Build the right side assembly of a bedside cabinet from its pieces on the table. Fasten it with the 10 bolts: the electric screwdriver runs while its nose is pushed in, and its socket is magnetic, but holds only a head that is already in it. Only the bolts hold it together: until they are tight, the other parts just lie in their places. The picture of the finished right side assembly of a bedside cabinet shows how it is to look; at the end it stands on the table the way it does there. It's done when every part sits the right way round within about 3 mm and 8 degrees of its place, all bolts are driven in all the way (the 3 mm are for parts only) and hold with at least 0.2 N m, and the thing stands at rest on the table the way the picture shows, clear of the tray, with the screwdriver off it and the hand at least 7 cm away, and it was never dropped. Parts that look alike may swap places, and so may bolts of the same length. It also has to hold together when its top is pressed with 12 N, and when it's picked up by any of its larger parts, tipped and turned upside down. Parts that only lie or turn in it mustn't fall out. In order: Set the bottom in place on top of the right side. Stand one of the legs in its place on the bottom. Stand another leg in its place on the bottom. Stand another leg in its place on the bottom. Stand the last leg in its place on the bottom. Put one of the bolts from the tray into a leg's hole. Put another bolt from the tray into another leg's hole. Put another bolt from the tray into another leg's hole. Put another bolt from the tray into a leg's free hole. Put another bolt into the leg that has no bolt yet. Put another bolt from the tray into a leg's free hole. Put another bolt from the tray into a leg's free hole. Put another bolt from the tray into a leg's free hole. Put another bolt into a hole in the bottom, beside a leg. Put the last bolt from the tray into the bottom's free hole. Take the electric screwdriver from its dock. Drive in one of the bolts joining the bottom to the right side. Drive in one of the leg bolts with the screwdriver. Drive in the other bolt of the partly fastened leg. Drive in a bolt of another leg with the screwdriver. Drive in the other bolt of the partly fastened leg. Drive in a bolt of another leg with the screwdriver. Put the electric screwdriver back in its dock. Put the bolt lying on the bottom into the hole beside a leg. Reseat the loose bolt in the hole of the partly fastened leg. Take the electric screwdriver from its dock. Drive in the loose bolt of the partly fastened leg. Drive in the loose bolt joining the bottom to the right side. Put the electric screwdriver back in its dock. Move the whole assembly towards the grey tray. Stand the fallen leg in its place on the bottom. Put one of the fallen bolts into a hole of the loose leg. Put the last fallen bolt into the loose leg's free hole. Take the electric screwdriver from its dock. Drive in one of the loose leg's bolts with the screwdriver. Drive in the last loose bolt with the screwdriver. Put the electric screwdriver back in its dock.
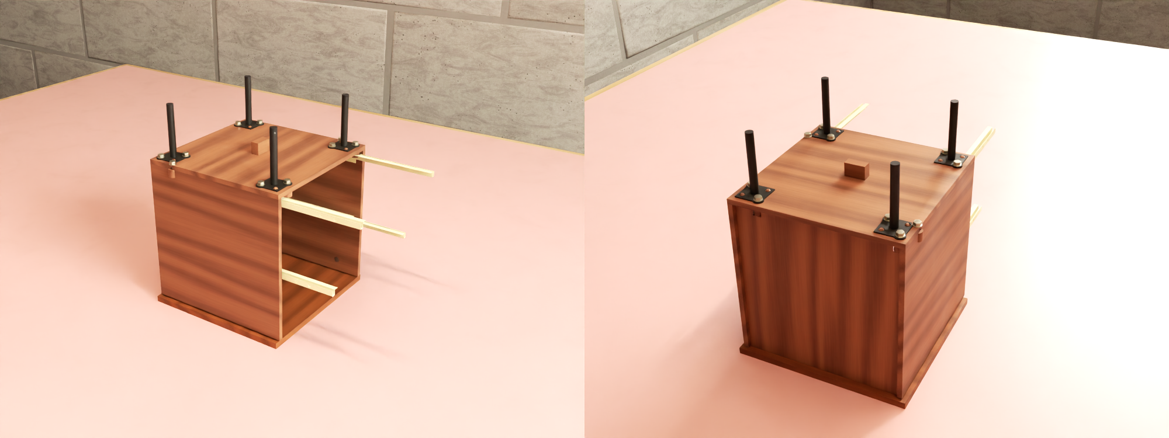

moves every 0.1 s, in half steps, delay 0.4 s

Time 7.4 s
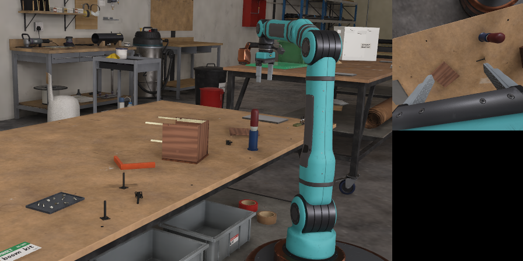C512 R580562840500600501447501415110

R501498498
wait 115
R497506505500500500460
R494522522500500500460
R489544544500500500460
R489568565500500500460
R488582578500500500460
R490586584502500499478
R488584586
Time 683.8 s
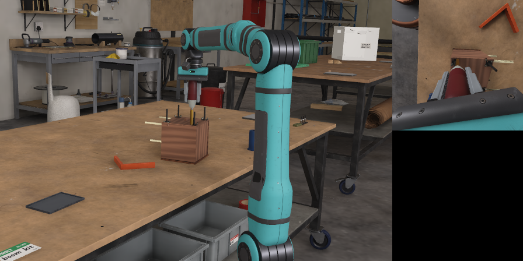C512 R499572741500600501400500509035

hold
hold
hold
hold
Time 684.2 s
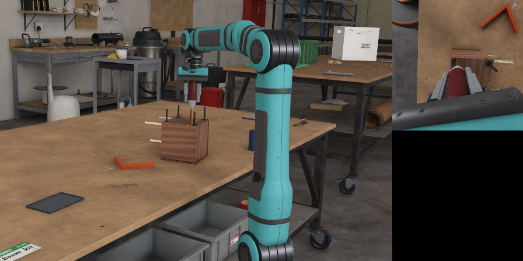C512 R499573741500600501400500509035

hold
hold
hold
hold
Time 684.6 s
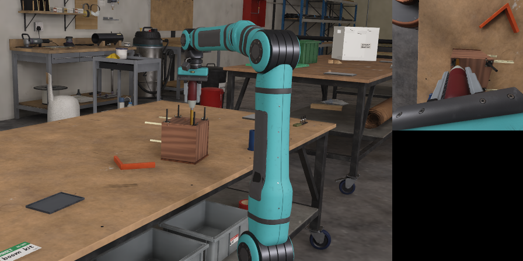C512 R499573741500600501400500509035

hold
hold
hold
hold
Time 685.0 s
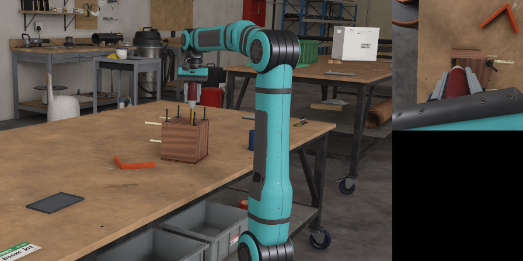C512 R499573741500600501400500509035

hold
hold
hold
hold
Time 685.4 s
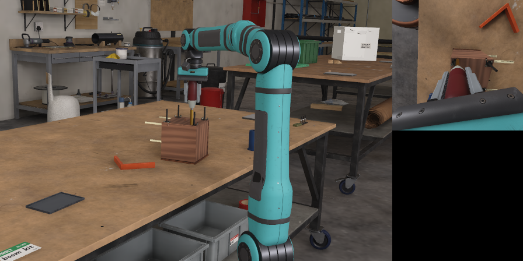C512 R499573741500600501400500509035

hold
hold
hold
hold
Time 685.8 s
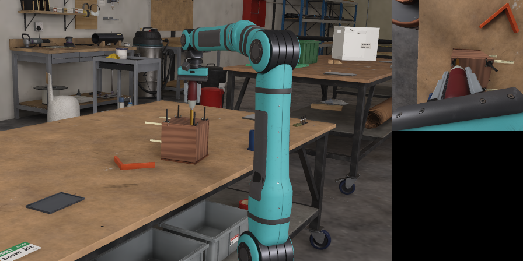C512 R499573741500600501400500509035

R500512500
R499502498
R500494500498500501500
R499492502496500499500
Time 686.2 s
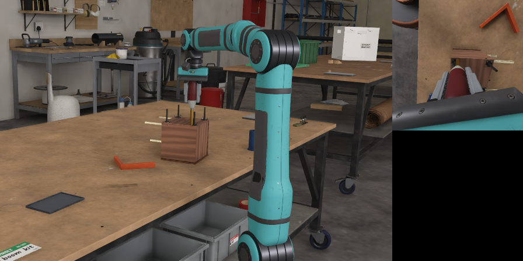C512 R499573741500600501400500509035

R498494507491500496500
R494498510486500493500
R493498512481500493500
R492498515479500491500
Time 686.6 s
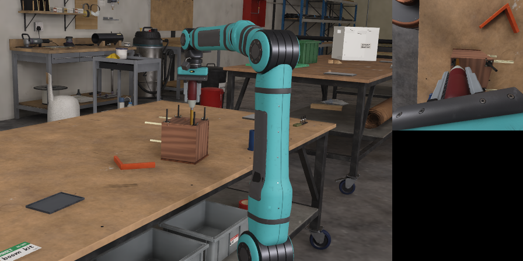C512 R499572741501600500400501509035

R492498515479500491500
R492500517479500491500
R492500517479500491500
R495504518481500491500
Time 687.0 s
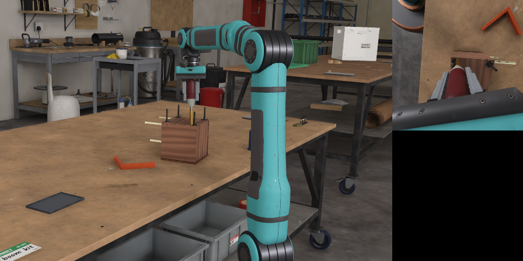C512 R498572743505599491401506508035

R494504516481500491500
R494504516485500492500
R495502514488500493500
R496500509490500494500
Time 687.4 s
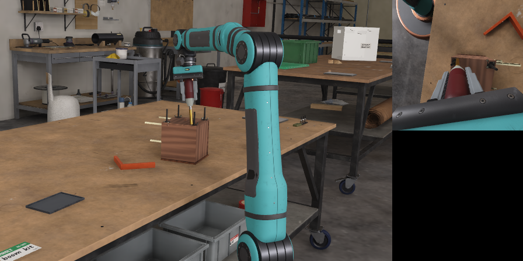C512 R497572746511596476401513507035

R497496505
R497490503
R499486502
R499486498
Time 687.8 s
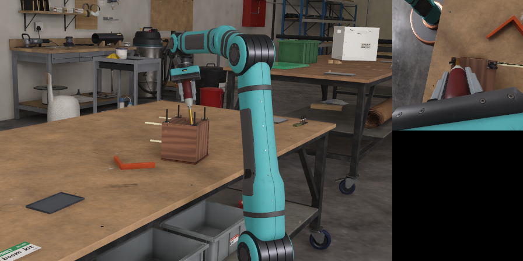C512 R496573749516592464402519505035

hold
hold
hold
hold
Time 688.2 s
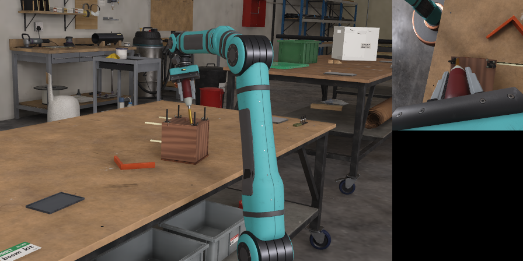C512 R496572750517592464402520505035

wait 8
R501494498
R498484492507500504500
R496472485519500507500
R500468485528500511500
R511474495533500514500
R526484503531500516500
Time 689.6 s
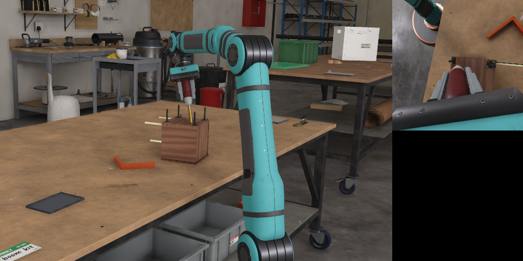C512 R496572750517592464402520505035

R537486500531500516500
R544484486531500514500
R544478471533500514500
R534476466523500510500
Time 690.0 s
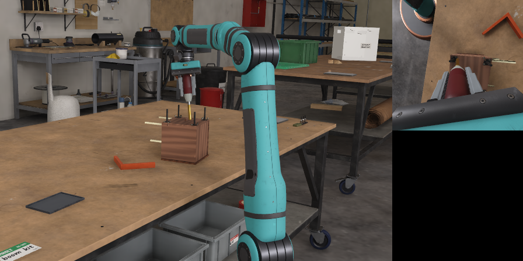C512 R496568748511597478401512507035

R518474468514500507500
R507480479
hold
hold
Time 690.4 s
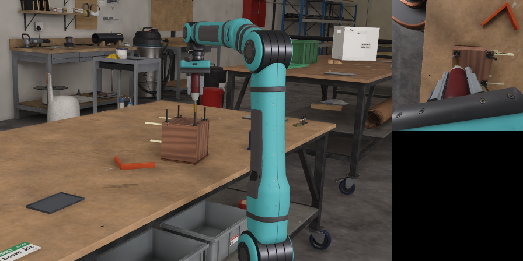C512 R503566746502600497400502509035

hold
R501496496
hold
hold
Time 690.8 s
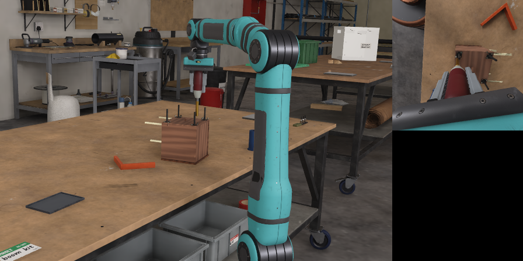C512 R504563743500600500400500509035

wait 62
R501500496
R503510495
R508520490502500501500
R513524486508500508500
R518522483512500515500
R522514482516500522500
R526508482519500526500
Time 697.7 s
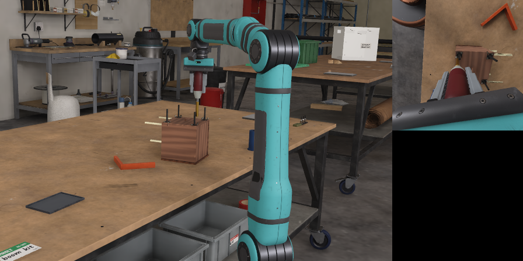C512 R505564743500600500400500509035

R528504480522500529500
R529504478523500531500
R529504478523500533500
R524506481520500530500
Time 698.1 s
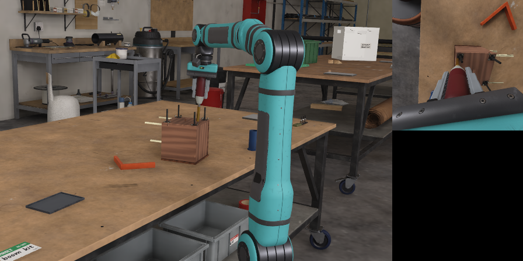C512 R507569741493600506401493509035

R515504488515500519500
R504504493506500509500
R498502499
R498502501500498500500
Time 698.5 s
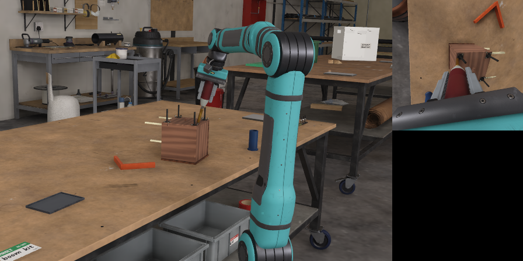C512 R512570737475595519404474506035

R500502500503492497500
R501500498507482496500
R501502498511470493500
R500502500514462490500
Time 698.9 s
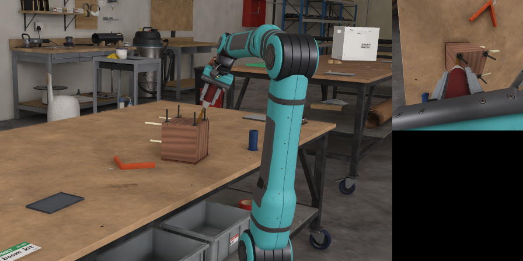C512 R513572736468591524406466504035

R498502501513458488500
R494500502513460486500
R494500502509462487500
R495498504503476489500
